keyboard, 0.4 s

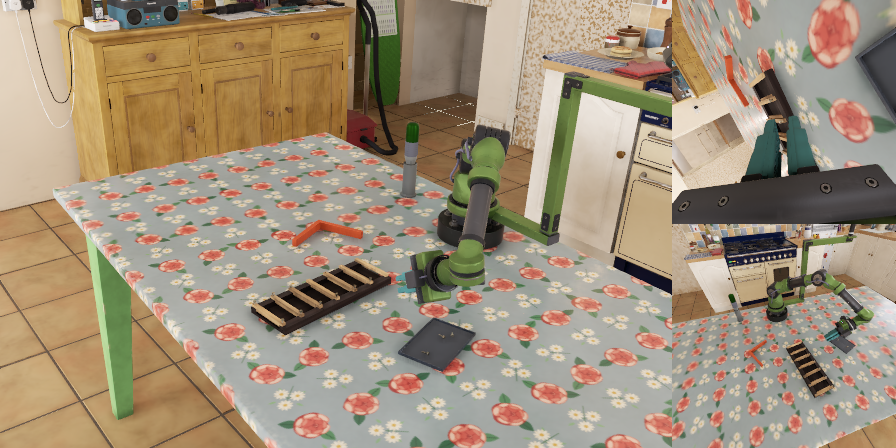R 155 731 1246, -40 57 71, 17 81 -56, 13. Camera 814, 1 43 90, 100 -2 0

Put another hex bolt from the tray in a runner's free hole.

> d19 f3 s22 k15 e15 j14
